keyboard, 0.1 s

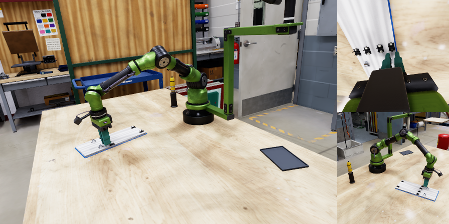R -312 437 916, 4 100 8, 64 3 -76, 13. Camera 473, -3 33 94, 100 8 0

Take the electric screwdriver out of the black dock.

> r3
